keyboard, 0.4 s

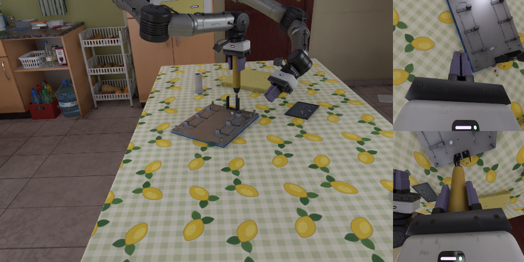R 140 374 1240, 1 100 0, -75 1 66, 31. L 250 459 1115, -69 62 -37, -48 0 88, 2. Base. Camera 571, -3 47 88, 100 6 0

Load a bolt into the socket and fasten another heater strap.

R> r43 s1 x31 L> x1
